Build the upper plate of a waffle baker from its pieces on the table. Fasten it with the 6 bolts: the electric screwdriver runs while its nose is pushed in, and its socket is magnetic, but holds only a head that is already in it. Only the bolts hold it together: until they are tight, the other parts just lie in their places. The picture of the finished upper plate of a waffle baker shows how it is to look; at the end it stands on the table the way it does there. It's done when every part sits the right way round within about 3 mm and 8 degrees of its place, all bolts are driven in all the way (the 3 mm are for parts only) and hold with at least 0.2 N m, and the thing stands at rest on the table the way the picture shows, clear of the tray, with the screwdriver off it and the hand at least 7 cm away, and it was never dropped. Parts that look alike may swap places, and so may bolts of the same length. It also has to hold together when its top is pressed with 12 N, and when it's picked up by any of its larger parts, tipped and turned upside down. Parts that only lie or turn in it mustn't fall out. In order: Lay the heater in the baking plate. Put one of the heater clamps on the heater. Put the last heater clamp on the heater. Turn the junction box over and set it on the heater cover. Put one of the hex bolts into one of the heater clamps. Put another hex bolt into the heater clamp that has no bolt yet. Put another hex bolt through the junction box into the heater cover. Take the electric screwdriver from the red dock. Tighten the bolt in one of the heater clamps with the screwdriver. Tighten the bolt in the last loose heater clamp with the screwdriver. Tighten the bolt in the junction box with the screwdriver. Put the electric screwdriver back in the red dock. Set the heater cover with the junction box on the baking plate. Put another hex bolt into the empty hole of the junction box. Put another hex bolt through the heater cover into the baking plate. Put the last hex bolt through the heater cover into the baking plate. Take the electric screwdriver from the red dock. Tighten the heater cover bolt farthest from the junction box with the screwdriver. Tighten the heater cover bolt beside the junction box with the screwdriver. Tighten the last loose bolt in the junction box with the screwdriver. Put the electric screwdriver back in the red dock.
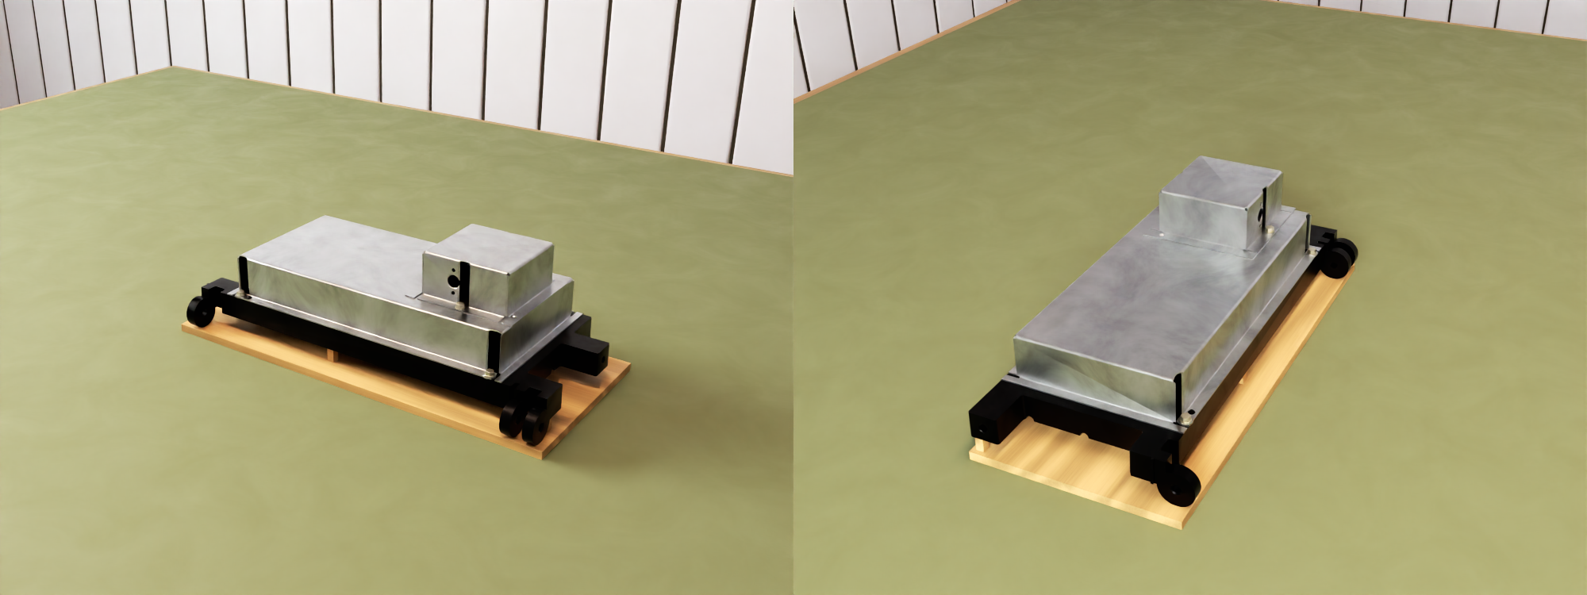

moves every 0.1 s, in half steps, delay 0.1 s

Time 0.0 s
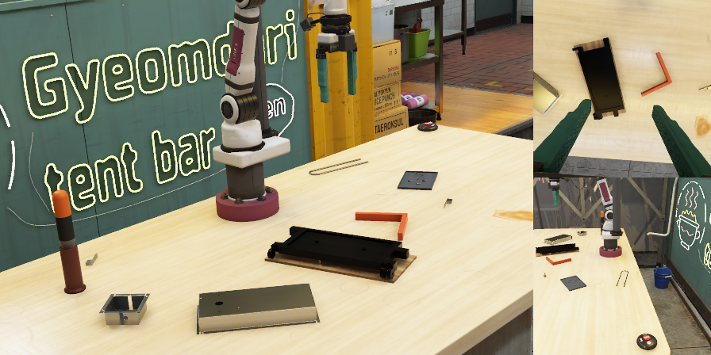C519 R535605680500600500574500567080

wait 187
R504502505500498500482
R515510521500494500500
R532522541500488500500
R547532563500482500500
R557538575500478500500
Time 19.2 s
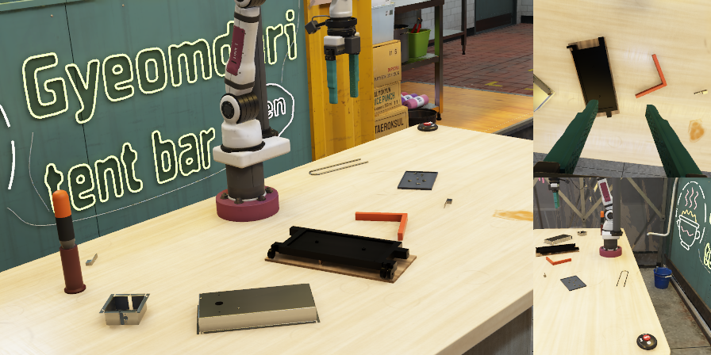C519 R541609687499600500568501573062

R562540581502478499500
R562542581502476499500
R563542583502476499500
R564542584503476497500
R563542586503476497500
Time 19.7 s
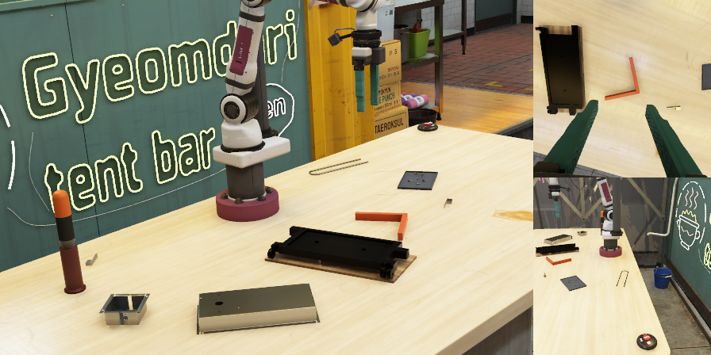C519 R558620708499600499552501586062

R558540587503476497500
R551540590502476499500
R544542591503476497500
R538544593503476497500
R532546595503476497500
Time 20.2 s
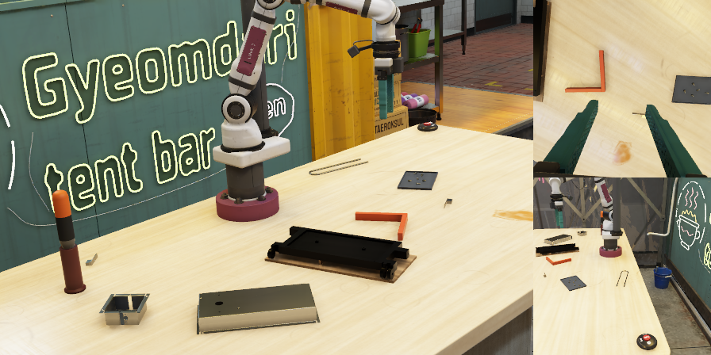C519 R570631732499600499532501595062

R526548595502476499500
R519548596502476499500
R510546598503476497500
R500544598503476497500
R492546600503476500500
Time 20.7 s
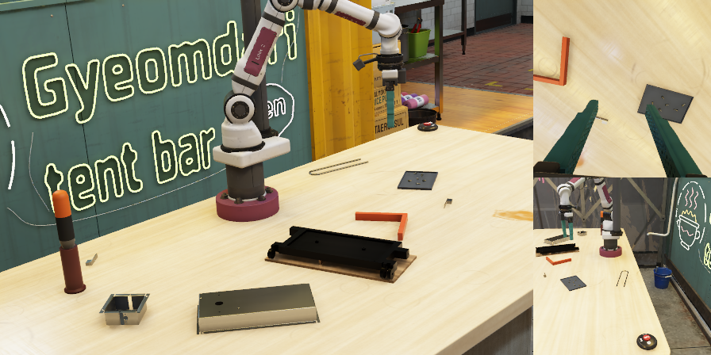C519 R574643757500600499511501599062

R483546602503476500500
R473542600502476499500
R464540597502476499500
R458538597503476500500
R456538591503476500500
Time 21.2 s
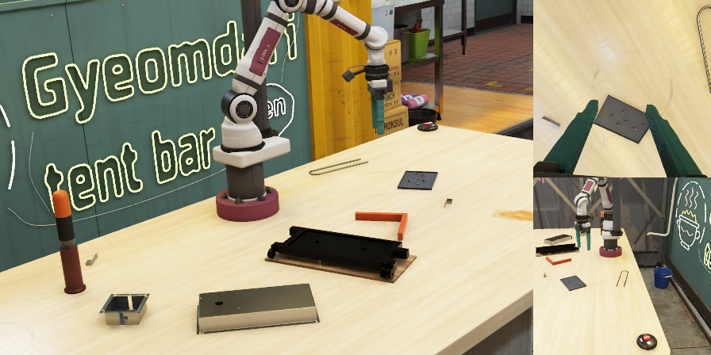C519 R567654782500600498490502599062

R455538587503476500500
R452538586503476500500
R449538586504476502500
R446538589504476502500
R449538592503476500500
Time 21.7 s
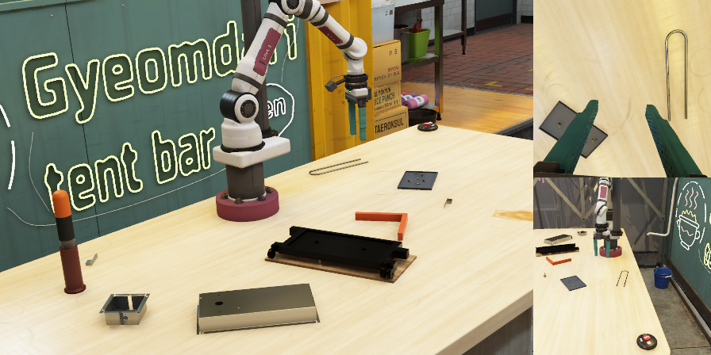C519 R555664805500600499469501595062

R451538592503476500500
R453542588503478500500
R457548574501480502500
R471548550
R485542526503494500500
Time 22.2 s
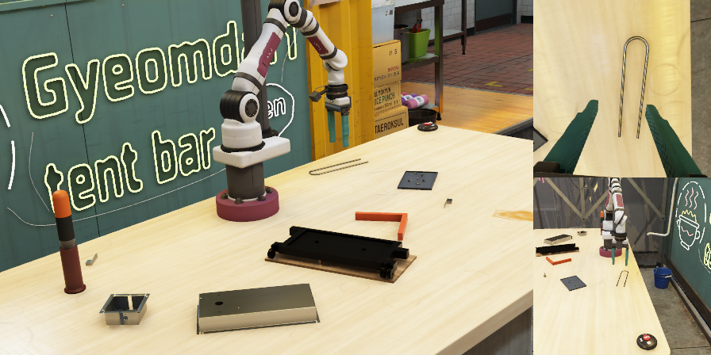C519 R544676825500600498453502588062

R493530511
R497520503
R498512501
R500508500
R500504500
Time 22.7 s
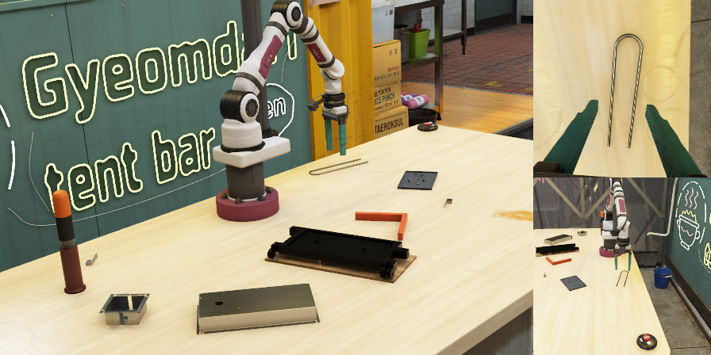C519 R543681826500600500452501587062

hold
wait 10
R500506500
R497520500
R494534499
R494538499
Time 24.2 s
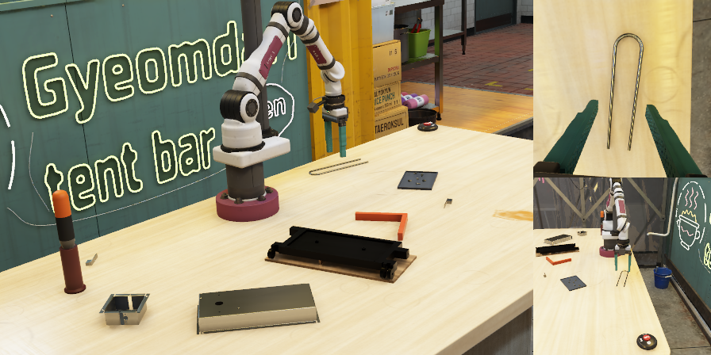C519 R542684826500600500452500588062

R497536500
R498528501
R498520501
R498512501
R500510500
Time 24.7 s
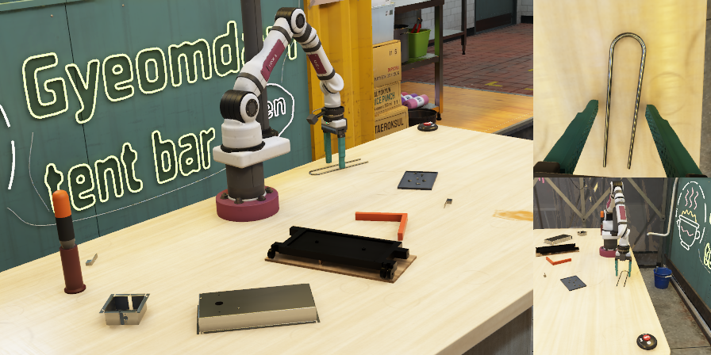C519 R542692826500600500452501587062

R500508500
R500506500
R500504500
hold
hold
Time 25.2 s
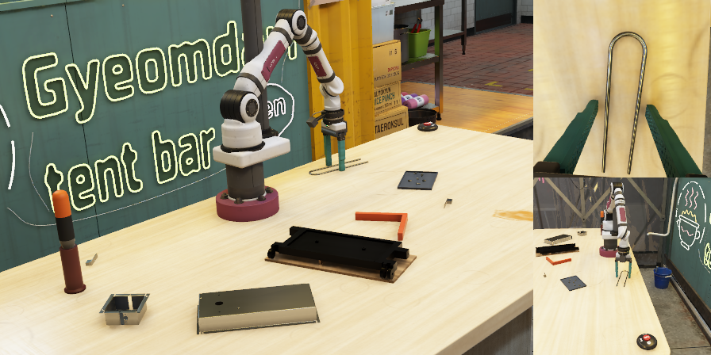C519 R542693826500600500452500588062

R500500500500500500460
R500500500500500500460
R500500500500500500460
hold
R500500500500500500460
R500500500500500500490
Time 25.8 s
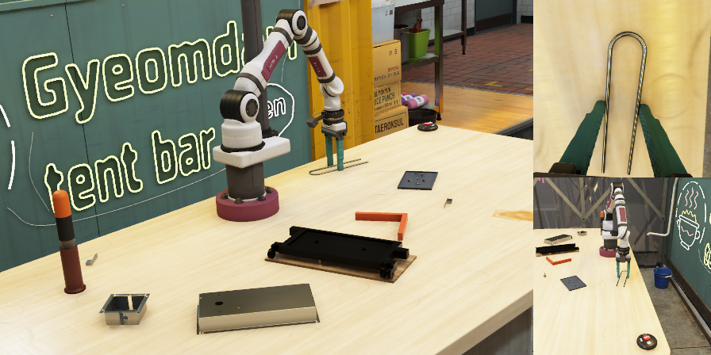C519 R542693826500600500452500588044

R500500500500500500490
R500500500500500500490
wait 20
R502490499
R503470497500504500500
R508458478500508500500
R514462439498514501500
R521474410498518501500
R526484396498518501500
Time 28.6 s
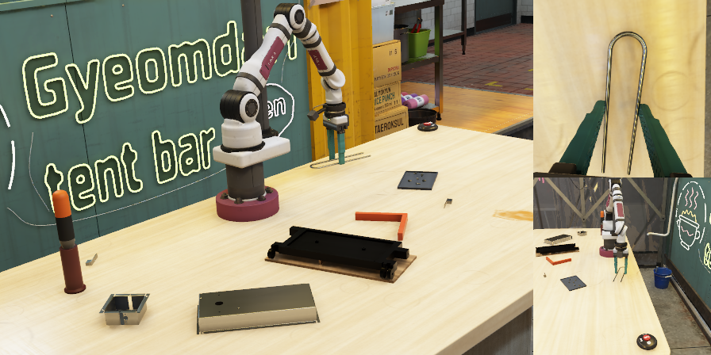C519 R544686818500600500458500591044

R527490395497518500500
R528494396497518500500
R530494398497518500500
R528494396497518500500
R526494393497520500500
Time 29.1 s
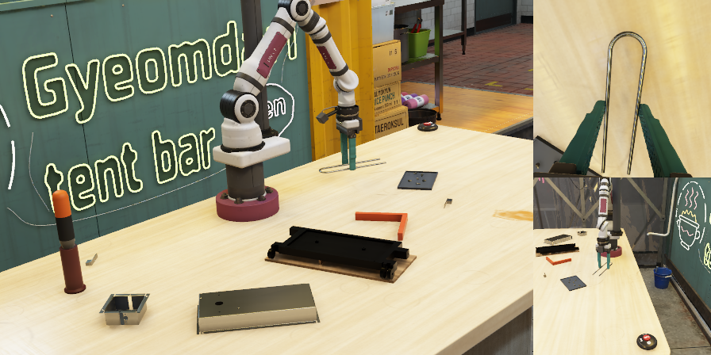C519 R551683791500600501473499596044

R522494391497520500500
R519492391497518500500
R515492389497518500500
R512492389496518501500
R508492387494518499500
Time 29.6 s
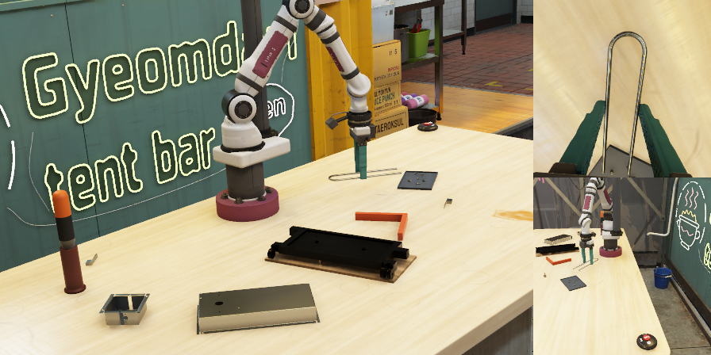C519 R556681763500600502490498599044

R502492387496518498500
R498492388497520500500
R495492390496520501500
R491490388496518501500
R485488388496518501500
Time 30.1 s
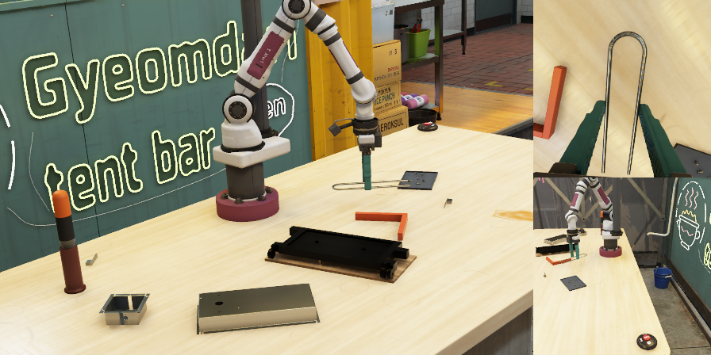C519 R556679734500600501507499600044

R478490391496518501500
R470492395496518501500
R466494396498518501500
R463496396498518501500
R459496397497520503500
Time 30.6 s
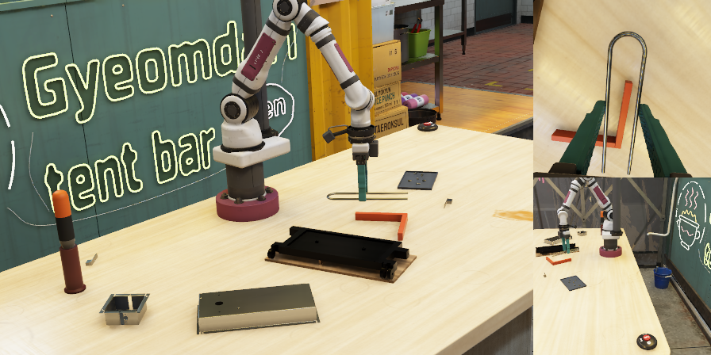C519 R549677707500600501523498597044

R457494398496520501500
R457494398496518501500
R456494396497518503500
R454494398497518503500
R454494400498518501500
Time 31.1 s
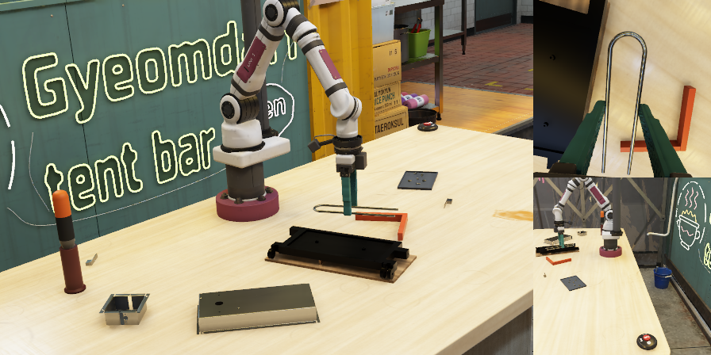C519 R538675681500600501539499592044

R457496401498518501500
R463502414496516501500
R473516439496510501500
R485524466
R493522485
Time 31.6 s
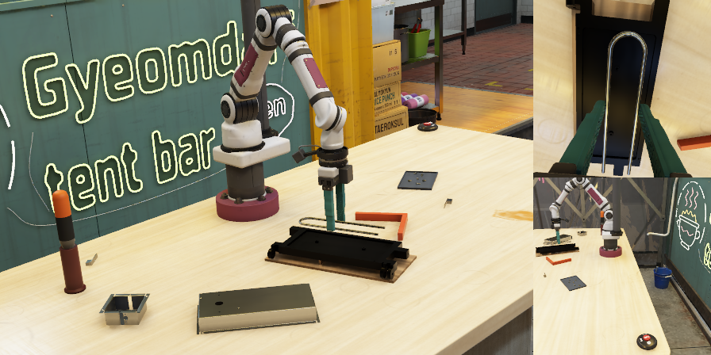C519 R528677661500600500551500586044

R498516494
R500510500
R500506500
hold
hold
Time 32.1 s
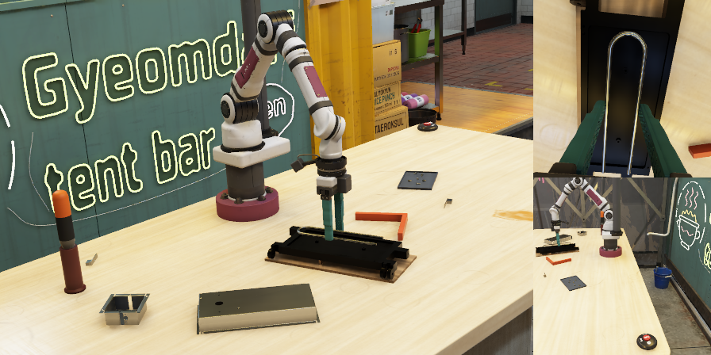C519 R528680659500600499551501586044

R500500500
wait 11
R500506500
R502516499
R502520499501500502500
R502518499
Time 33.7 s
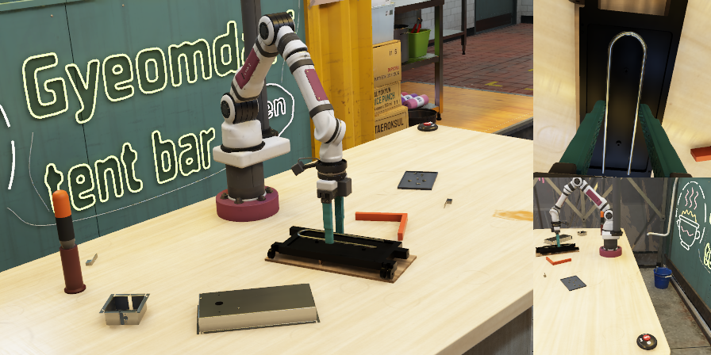C519 R528683659499600500551500586044

R500514500
R500510500
R500506500
R500504500
R500504500
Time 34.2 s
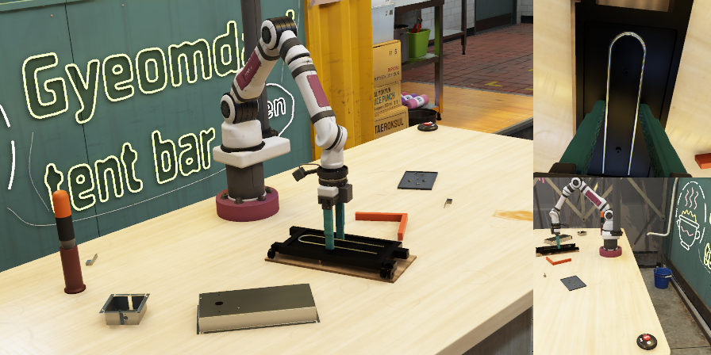C519 R528685659499600500551500586044

hold
R502502499
hold
hold
hold
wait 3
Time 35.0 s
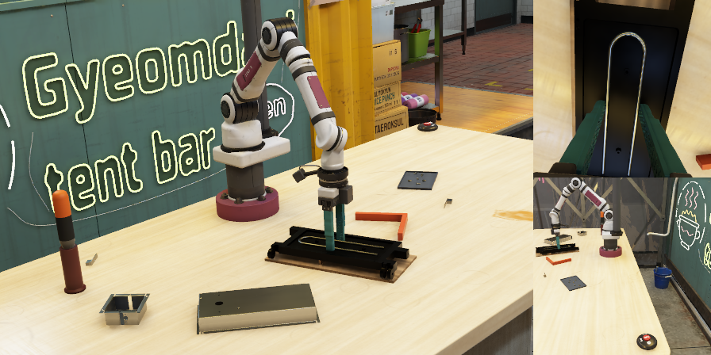C519 R528686659499600500551500586044

hold
hold
hold
hold
hold
hold
hold
R500500500500500500514
R500500500500502500512
hold
R500500500500500500500
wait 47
R501494502
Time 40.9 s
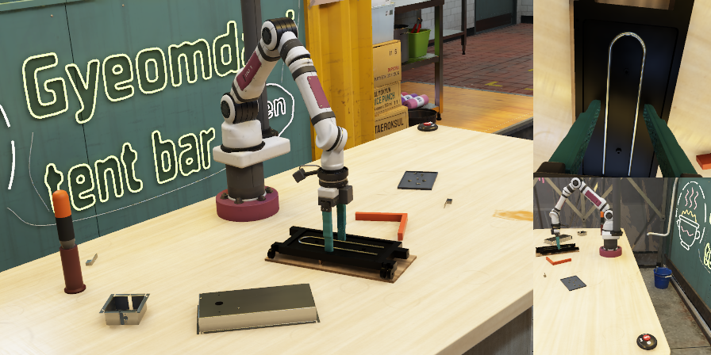C519 R528686659499600500551500586056

R503476503
R509460511500498500500
R534462529500496500500
R558474548500496500500
R573490564500496500500
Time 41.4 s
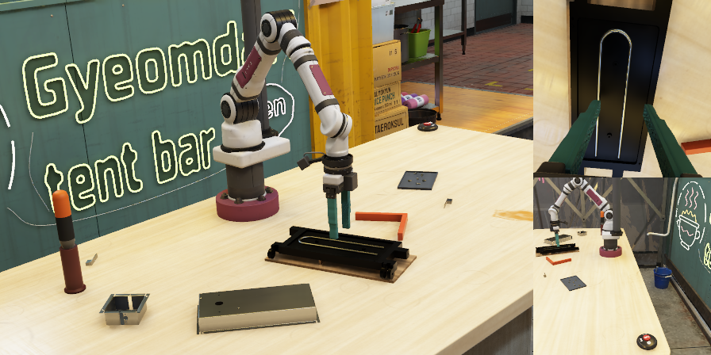C519 R535678665499600499549501587056

R578502573502496499473
R579506574502496499500
R577504574502496499500
R578506576502494499500
R575508575
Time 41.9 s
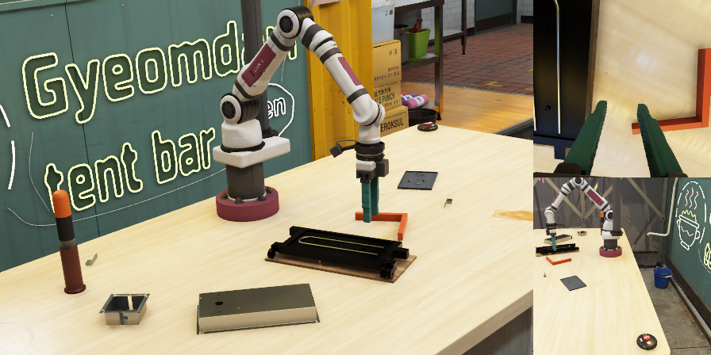C519 R555679683499600499546502589029

R578508576503496497500
R579508574503496497500
R581508573502494499500
R580506569
R578504570503496497500
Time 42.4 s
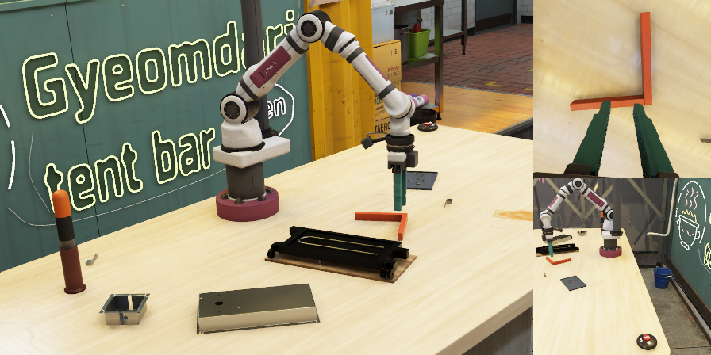C519 R576681702498600499542502591029

R578504573503496497500
R578506576503494497500
R578508576500494497500
R579508574500496497500
R581506573500496497500
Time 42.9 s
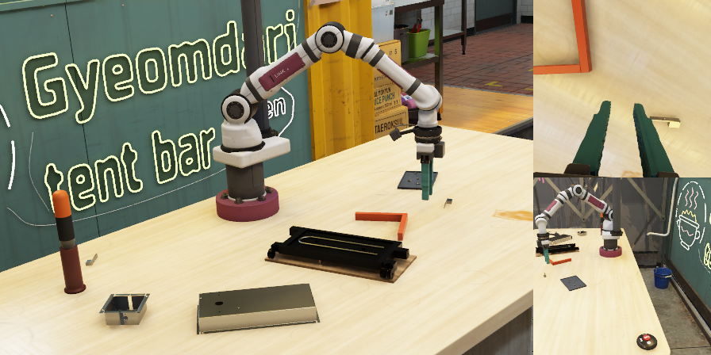C519 R596682721498600499539502592029

R577506571
R566510565503496497500
R547520544
R529528523
R515526509
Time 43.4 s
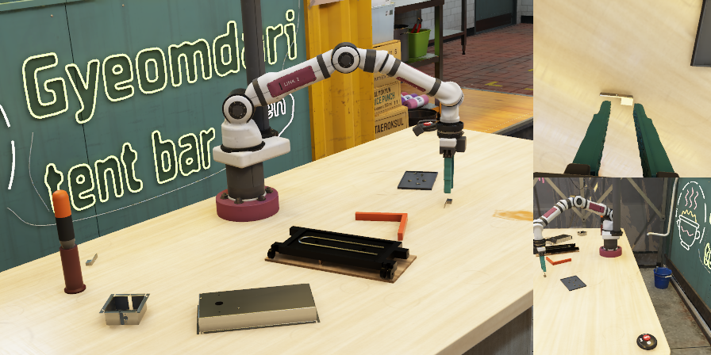C519 R610686734499600500536501593029

R508520504
R503512500
R500508500
R500504500
hold
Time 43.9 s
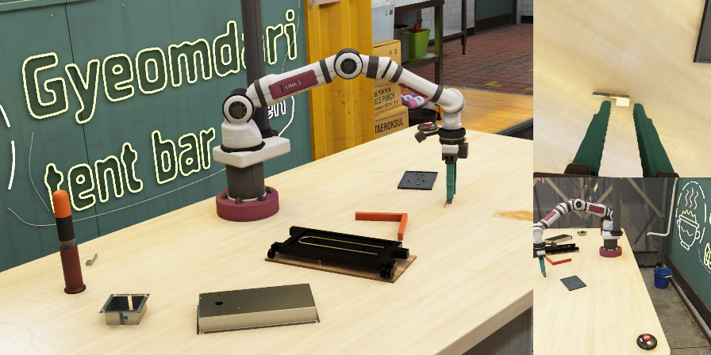C519 R611689734499600500536500593029

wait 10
R500506500
R500512500
R500516500500502500500
R500514500
R500510500
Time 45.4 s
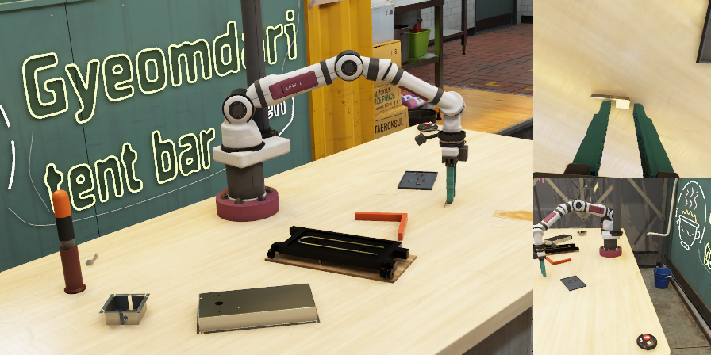C519 R611691734499600500537500593029

R500508500
R500506500
R500504500
hold
R500502500500500500471
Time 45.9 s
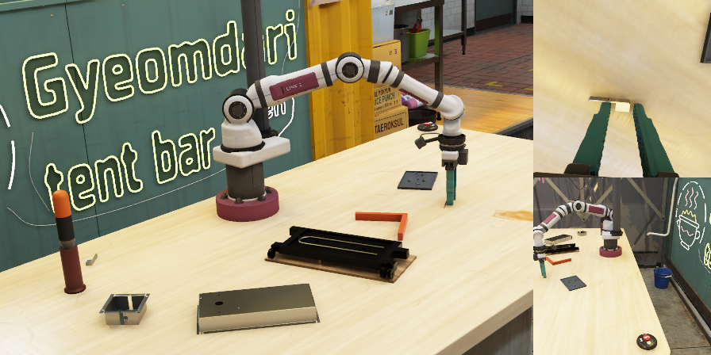C519 R611693734499600500537500593029

hold
hold
hold
hold
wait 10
R500496500500504500500
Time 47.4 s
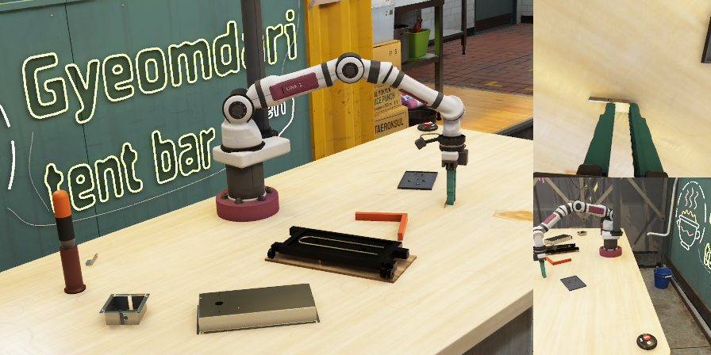C519 R611693734499600500537500593017

R500484500500512500500
R499474498500528500500
R493470498500550500500
R483472496500566500500
R472484492500572500500
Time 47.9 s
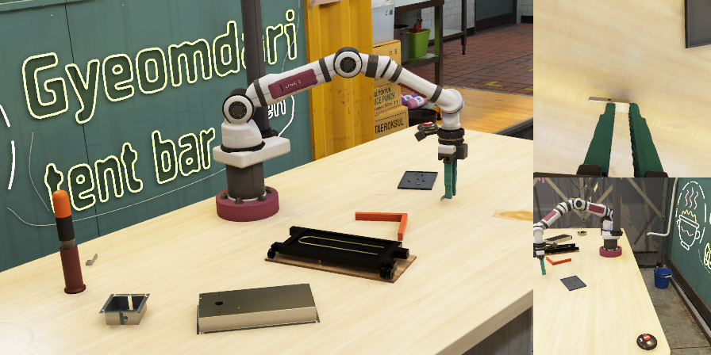C519 R609687734500600500566500575017

R467496488501574502500
R464504488501574502500
R463506489501574502500
R464508491498574501500
R467508491500574503500
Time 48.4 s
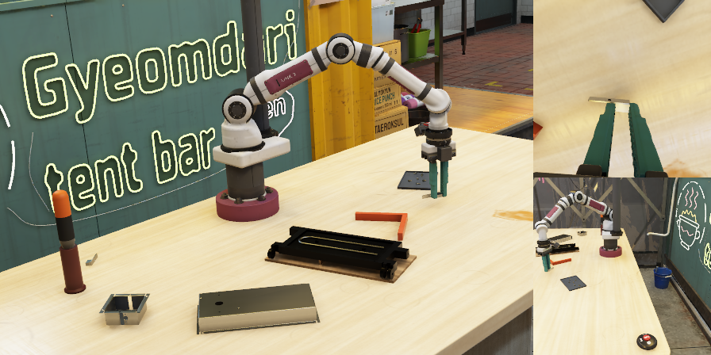C519 R600688731500600500598500518017

R465508490501570502500
R470508491500562500500
R478512492500546500500
R485514494500528500500
R490516498
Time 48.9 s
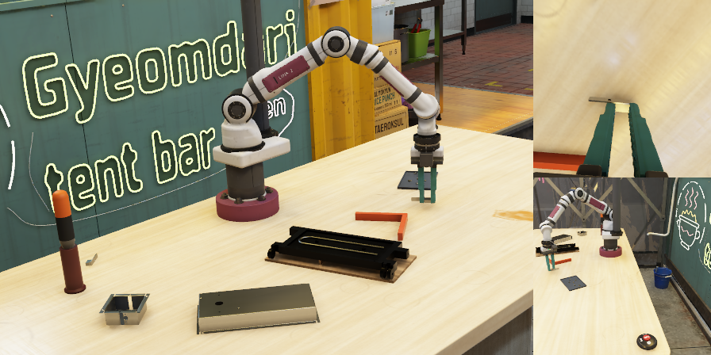C519 R593691729500600501596500470017

R496514501500504500500
R498512501
R501506502
hold
R500500500500500500515
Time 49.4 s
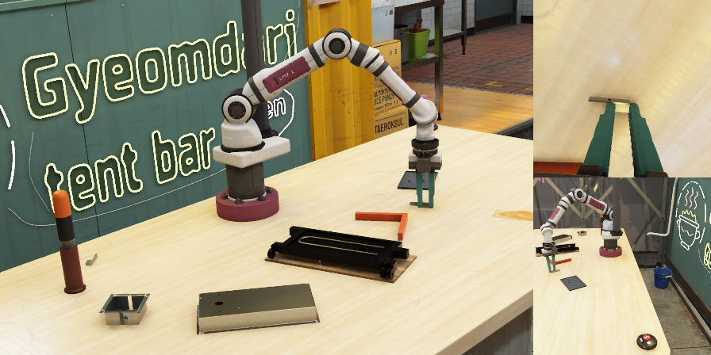C519 R593693729500600501595500469017

R500500500500500500512
hold
hold
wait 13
R500494500502500499500
R501480502506500498500
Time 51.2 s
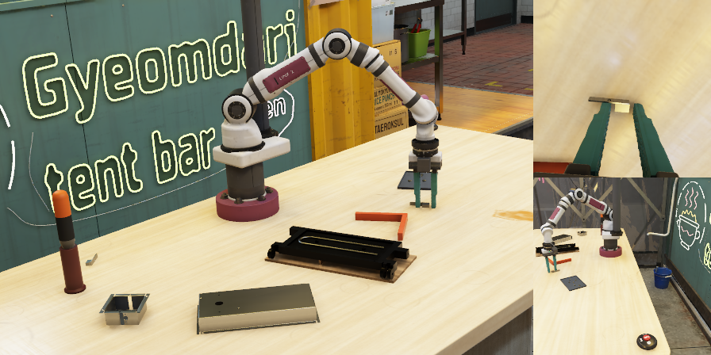C519 R593693729501600501595500469029

R501472504519500495500
R502476509539500491500
R502480509555500485500
R502482509566498479500
R501484507570500478500
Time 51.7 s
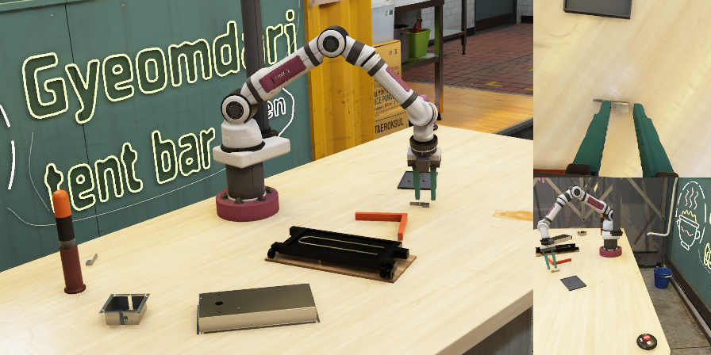C519 R593687731511593536595501469029

R503484503572500477500
R503484500572500477500
R500486497569500477500
R501494494557502481500
R499508493537502488500
